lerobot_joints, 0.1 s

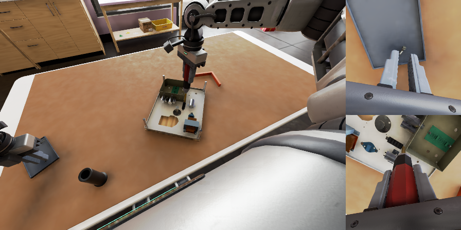R joints 104 53 -108 98 -82 82 -53, 461 -267 936, 0 2 -100, 100 9 0, 31. L joints 65 65 -84 94 -102 75 32, 431 360 795, 0 0 -100, 2 -100 0, 16. Torso joints 387. Base. Head -25 54. Camera 105 -31 1250, 53 -25 -81, -42 -91 0
{"right_j1.pos": 103.5, "right_j2.pos": 53.4, "right_j3.pos": -107.5, "right_j4.pos": 97.8, "right_j5.pos": -82.2, "right_j6.pos": 81.9, "right_j7.pos": -52.6, "right_grip.pos": 28, "left_j1.pos": 65.4, "left_j2.pos": 64.9, "left_j3.pos": -83.7, "left_j4.pos": 94.4, "left_j5.pos": -101.8, "left_j6.pos": 74.7, "left_j7.pos": 31.7, "left_grip.pos": 15, "t1.pos": 386.6, "forward.pos": 0.0, "left.pos": 0.0, "turn_left.pos": 0.0, "pan.pos": -25.1, "tilt.pos": 54.1}

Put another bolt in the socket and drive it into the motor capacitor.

{"right_j1.pos": 103.6, "right_j2.pos": 53.6, "right_j3.pos": -107.3, "right_j4.pos": 97.9, "right_j5.pos": -81.9, "right_j6.pos": 81.9, "right_j7.pos": -52.8, "right_grip.pos": 0, "left_j1.pos": 64.9, "left_j2.pos": 65.1, "left_j3.pos": -84.1, "left_j4.pos": 94.0, "left_j5.pos": -101.9, "left_j6.pos": 73.8, "left_j7.pos": 24.5, "left_grip.pos": 12, "t1.pos": 386.2, "forward.pos": 0.1, "left.pos": 0.0, "turn_left.pos": 0.0, "pan.pos": -24.9, "tilt.pos": 54.1}
